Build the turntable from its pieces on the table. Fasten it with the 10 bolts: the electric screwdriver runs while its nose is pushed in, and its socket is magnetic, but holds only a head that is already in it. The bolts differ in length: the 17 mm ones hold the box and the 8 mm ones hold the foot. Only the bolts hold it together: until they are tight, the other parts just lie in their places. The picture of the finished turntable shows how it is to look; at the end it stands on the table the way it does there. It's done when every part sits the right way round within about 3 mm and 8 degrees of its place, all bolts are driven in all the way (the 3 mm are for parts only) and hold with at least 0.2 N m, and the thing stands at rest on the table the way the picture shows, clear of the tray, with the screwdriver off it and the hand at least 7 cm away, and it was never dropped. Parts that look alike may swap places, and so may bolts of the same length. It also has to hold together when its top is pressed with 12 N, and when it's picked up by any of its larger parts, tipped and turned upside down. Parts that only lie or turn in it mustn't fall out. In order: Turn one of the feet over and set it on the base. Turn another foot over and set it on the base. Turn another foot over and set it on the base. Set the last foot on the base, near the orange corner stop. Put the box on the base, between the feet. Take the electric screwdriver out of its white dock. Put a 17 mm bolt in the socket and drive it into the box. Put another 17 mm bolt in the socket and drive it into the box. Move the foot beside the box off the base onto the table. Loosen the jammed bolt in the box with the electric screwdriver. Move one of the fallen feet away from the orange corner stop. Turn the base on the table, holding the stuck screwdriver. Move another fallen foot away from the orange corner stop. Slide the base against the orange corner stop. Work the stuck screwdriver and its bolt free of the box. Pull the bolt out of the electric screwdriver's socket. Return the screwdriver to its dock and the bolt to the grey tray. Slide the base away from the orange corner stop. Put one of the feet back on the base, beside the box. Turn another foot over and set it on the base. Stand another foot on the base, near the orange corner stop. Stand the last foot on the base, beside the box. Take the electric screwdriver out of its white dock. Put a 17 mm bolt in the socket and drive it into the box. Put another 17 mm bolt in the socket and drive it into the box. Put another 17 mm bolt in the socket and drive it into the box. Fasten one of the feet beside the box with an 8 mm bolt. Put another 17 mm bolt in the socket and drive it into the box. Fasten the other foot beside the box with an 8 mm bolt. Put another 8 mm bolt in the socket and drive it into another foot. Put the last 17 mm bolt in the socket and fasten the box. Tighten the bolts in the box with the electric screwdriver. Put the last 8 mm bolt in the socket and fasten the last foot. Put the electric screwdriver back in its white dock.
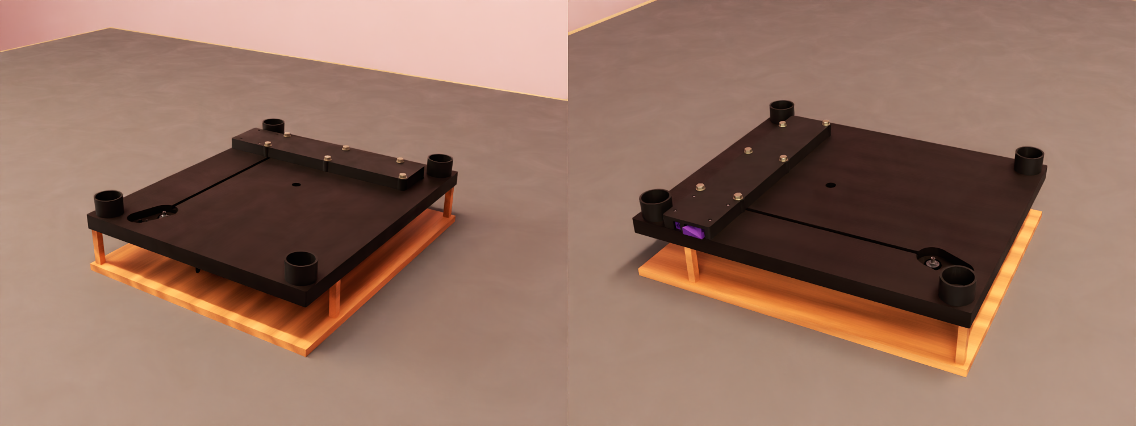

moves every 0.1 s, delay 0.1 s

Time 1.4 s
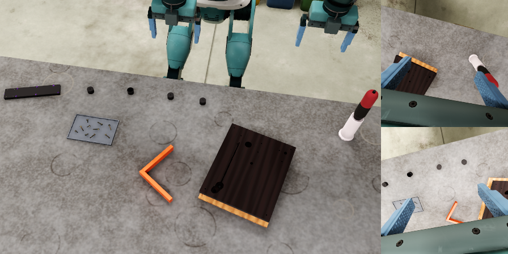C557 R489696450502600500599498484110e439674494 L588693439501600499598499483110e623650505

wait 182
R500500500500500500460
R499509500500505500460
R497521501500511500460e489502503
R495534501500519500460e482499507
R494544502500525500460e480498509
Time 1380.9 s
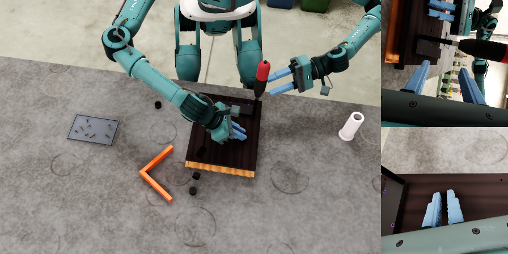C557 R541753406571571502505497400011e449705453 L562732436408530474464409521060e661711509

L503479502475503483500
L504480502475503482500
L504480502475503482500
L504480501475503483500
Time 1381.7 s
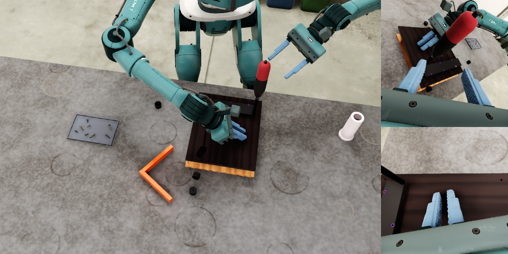C557 R541753406571571502505497400011e449705453 L565712437427546450436478574063e664698512

L490492488482502488500
L486502485490501493500
L486507486496500497500
L492507491
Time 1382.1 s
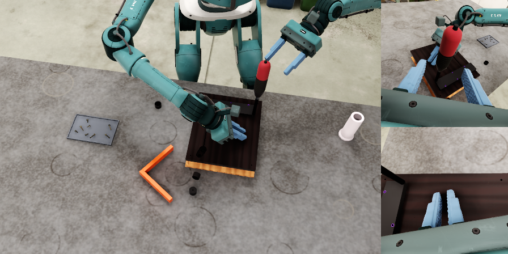C557 R541753406571571502505497400011e449705453 L560710433433545441436505577063e661699504

L497504496
hold
hold
hold
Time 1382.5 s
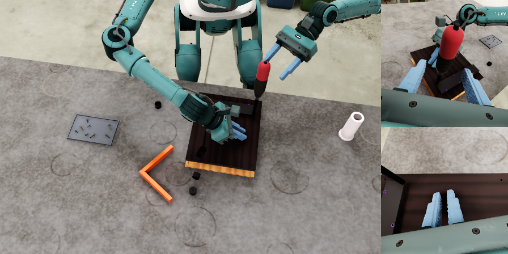C557 R541753406571571502505497400011e449705453 L559711431433544441436506577063e660700503

hold
hold
hold
hold
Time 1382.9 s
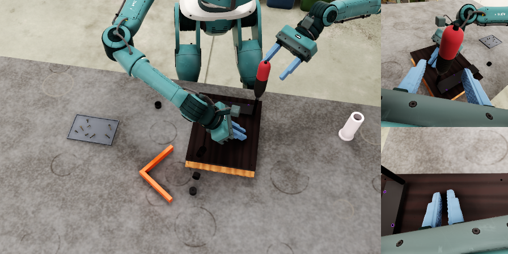C557 R541753406571571502505497400011e449705453 L559711431433544441436506577063e660700503

hold
hold
hold
hold
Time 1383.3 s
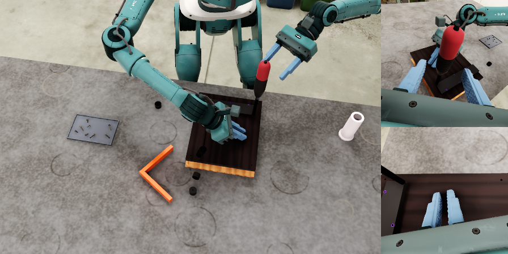C557 R541753406571571502505497400011e449705453 L559711431433544441436506577063e660700503

hold
L495503494
L488507489
L484510486
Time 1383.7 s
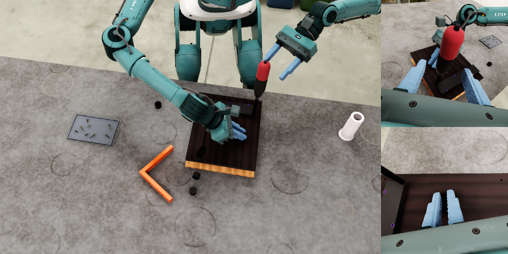C557 R541753406571571502505497400011e449705453 L557712430433544441436506577063e658701499

L484512485500500501500
L484512485
L485510486
L489508488
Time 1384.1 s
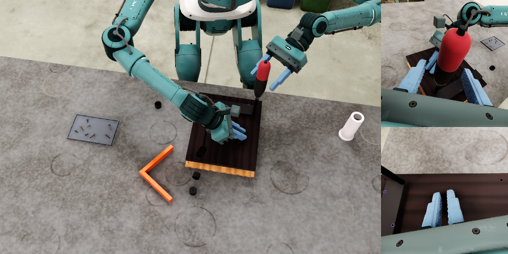C557 R541753406571571502505497400011e449705453 L550716424432544441436505577063e652706491

L491507491
L495504495
hold
hold
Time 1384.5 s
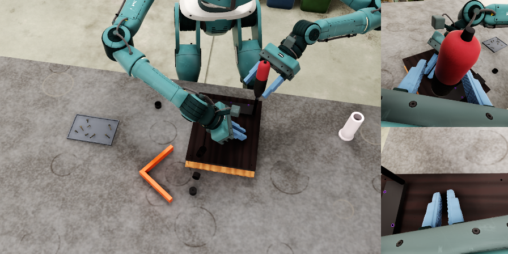C557 R541753406571571502505497400011e449705453 L547719421432544441436505577063e650707489

L500501499500500500460
L500501499500500500460
L500500499500500500460
L500500499500500500460
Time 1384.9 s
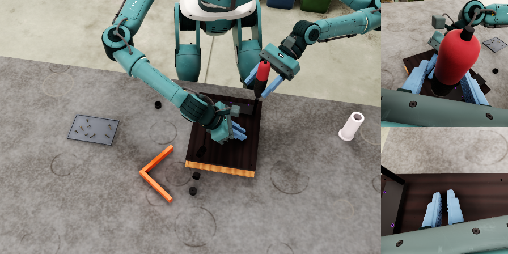C557 R541753406571571502505497400011e449705453 L547719421432544441436506577047e650707489

L500501499500500500468
hold
hold
L501501500
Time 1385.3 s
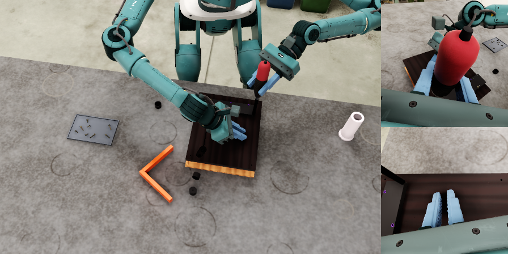C557 R541753406571571502505497400011e449705453 L547719421432543441436506577034e650707489

hold
L501501500
hold
hold
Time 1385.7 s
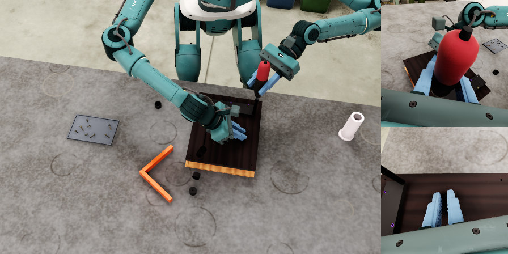C557 R541753406571571502505497400011e449705453 L547718421432543440436506577034e650708489

hold
hold
hold
hold
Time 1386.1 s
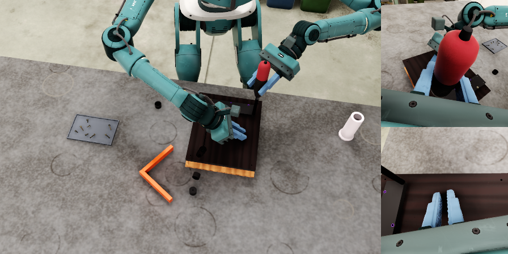C557 R541753406571571502505497400011e449705453 L547718421432543440436506577034e650708489

L501501500501500499500
hold
hold
hold
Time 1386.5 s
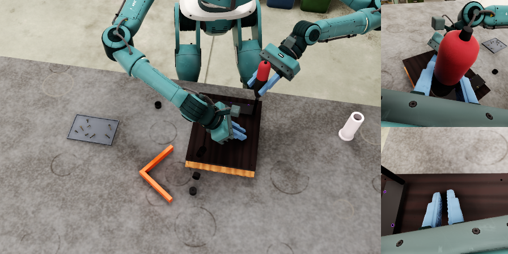C557 R541753406571571502505497400011e449705453 L547719421432543441436506577034e650708489

hold
hold
hold
hold
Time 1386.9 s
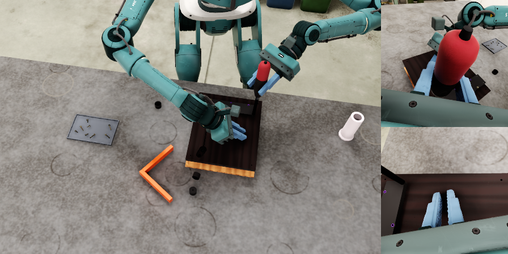C557 R541753406571571502505497400011e449705453 L547718421432542440436506577034e650708489

hold
hold
hold
hold
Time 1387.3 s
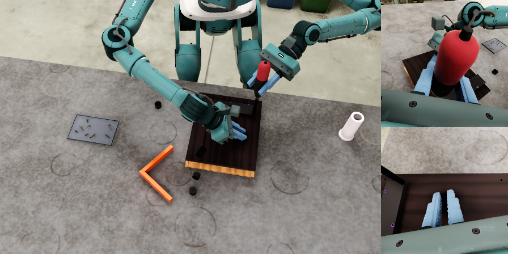C557 R541753406571571502505497400011e449705453 L547718421432542440436506577034e650708489

hold
hold
hold
hold
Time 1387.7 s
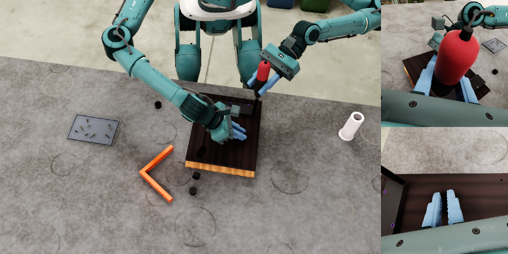C557 R542753406571571502505497400011e449705453 L547719421432543441436505577033e650708489

hold
hold
hold
hold
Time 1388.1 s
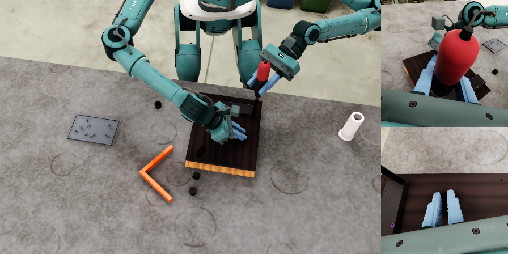C557 R542753406571571502505497400011e449705453 L547719421432543440436506577034e650708489

hold
hold
hold
hold
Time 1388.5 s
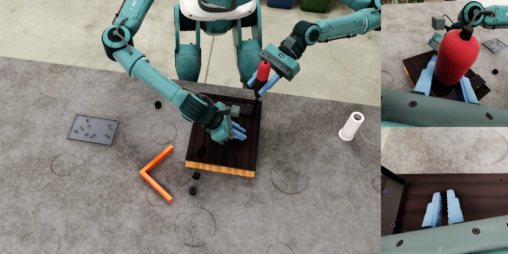C557 R542753406571571502505497400011e449705453 L547719421432543441436506577034e650708489

hold
hold
hold
hold
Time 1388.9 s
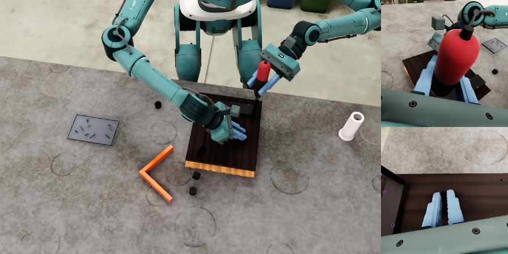C557 R542753406571571502505497400011e449705453 L547719421432542441436506577034e650708489

hold
hold
hold
hold
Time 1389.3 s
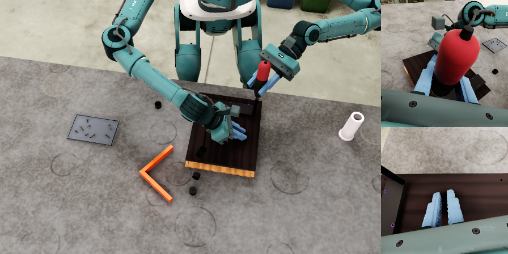C557 R542753406571571502505497400011e449705453 L547719421432543441436505577033e650708489

hold
hold
hold
hold
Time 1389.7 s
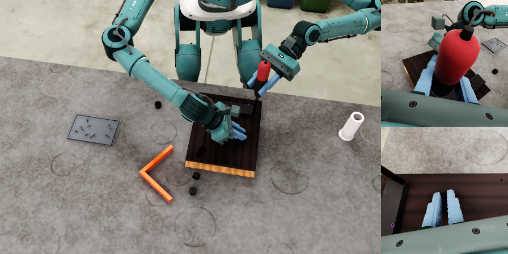C557 R542753406571571502505497400011e449705453 L547719421432543441437506577034e650708489

hold
hold
hold
hold
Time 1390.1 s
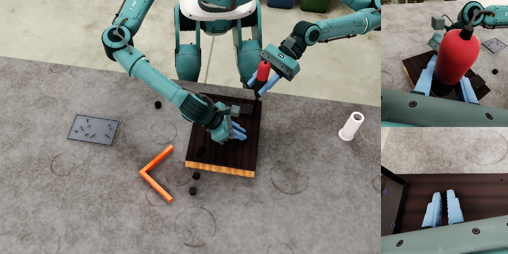C557 R542753406571571502505497400011e449705453 L547719421432542441437506577034e650708489

hold
hold
hold
hold
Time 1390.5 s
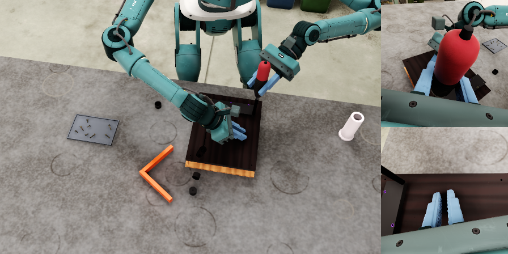C557 R542753406571571502505497400011e449705453 L547719421432542440436506577034e650708489

hold
hold
hold
hold
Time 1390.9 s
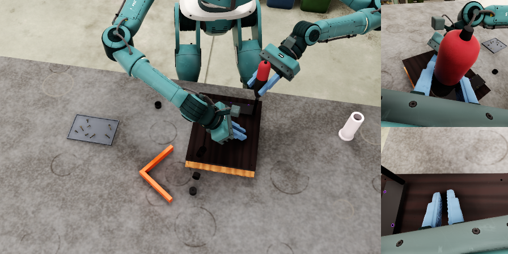C557 R542753406571571502505497400011e449705453 L547719421432543441436506577034e650708489

hold
hold
L501501500
L501500500
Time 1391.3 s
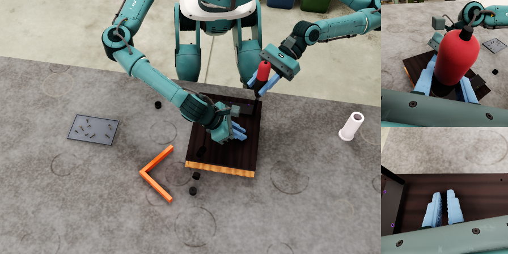C557 R542753406571571502505497400011e449705453 L547719421432543441436506577034e650708489

L501501500
hold
hold
hold
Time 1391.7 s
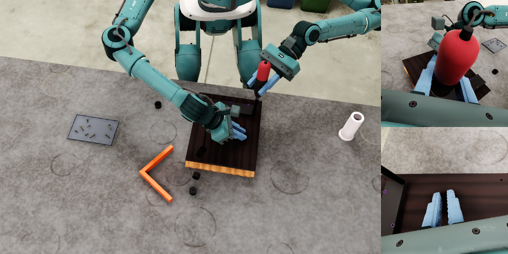C557 R542753406571571502505497400011e449705453 L547719421432542440436506577034e650708489

hold
L501500500
hold
hold
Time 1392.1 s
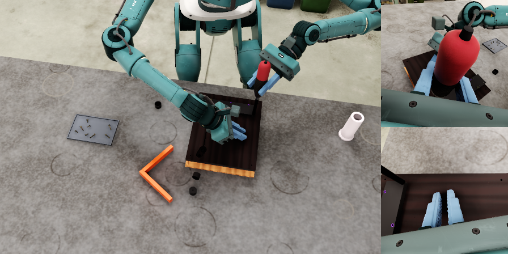C557 R542753406571571502505497400011e449705453 L547719421432543440436506577034e650708489

hold
L501501500
L501500500
hold
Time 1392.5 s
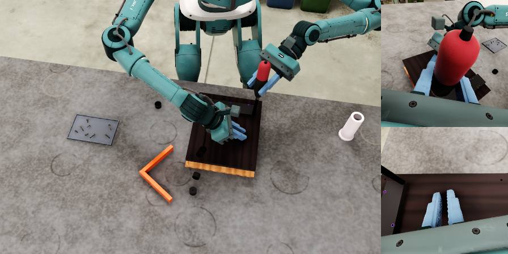C557 R542753406571571502505497400011e449705453 L547719421432543440436506577034e650708489

L501500499502500499500
L501500494506500500500
L500501491509501501500
L500502494
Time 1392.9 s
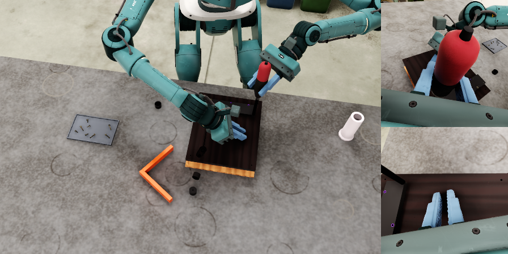C557 R542753406571571502505497400011e449705453 L547719419432545443437502577034e649706488

L501505496e500496498
L501507497504499501500
L501509496
hold
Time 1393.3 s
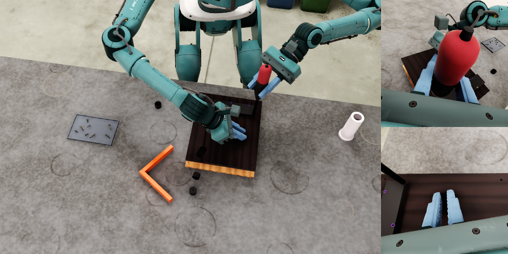C557 R541753406571571502505497400011e449705453 L547719419431545443437501578034e650706487

L502507497
R499510501 L501507497
hold
hold
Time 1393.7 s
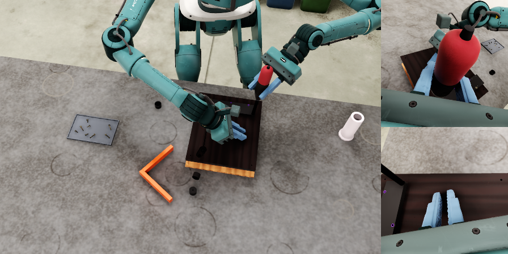C557 R541753406571571502505497400011e449705453 L547720418431547445436496577034e649705487

L501505501
hold
hold
hold
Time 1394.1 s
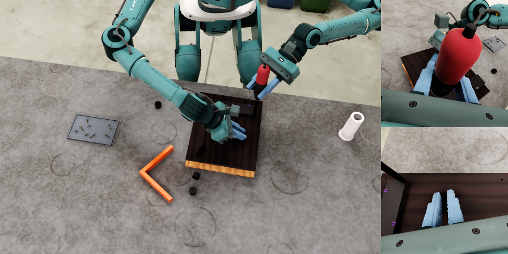C557 R541753406571571502505497400012e449705453 L547720419431546444436499577034e650706488

L498504498
L497500501
L501497502
L502498501
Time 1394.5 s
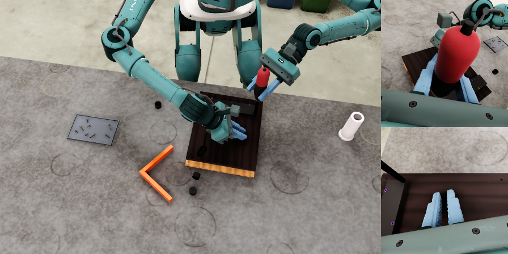C557 R541753406571570502505497400011e449705453 L546720418432547444437501577034e649705486

L502498500
hold
L502497500
hold
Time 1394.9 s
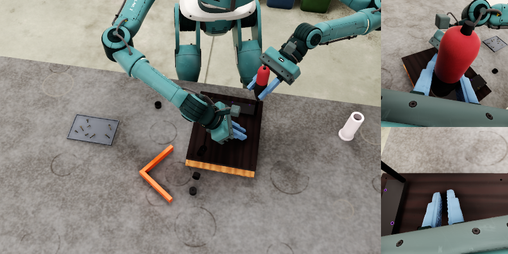C557 R542752406571570502505497400011e449705453 L547719418432548444437501578034e649705486

hold
hold
hold
hold
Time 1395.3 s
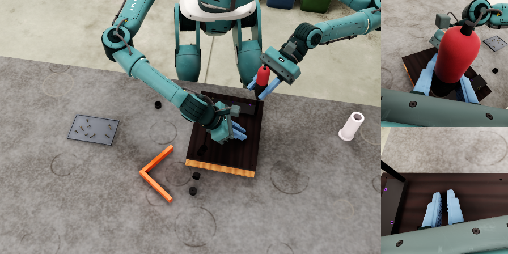C557 R541753406571570502505498400011e449705453 L547720418432548444437501577034e649705486

hold
hold
hold
hold
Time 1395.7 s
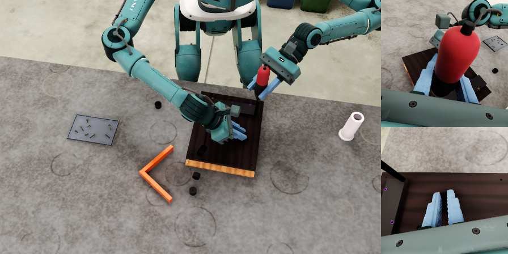C557 R542753406571570502505497400011e449705453 L547720418432548444437501577034e649705486

hold
hold
hold
hold
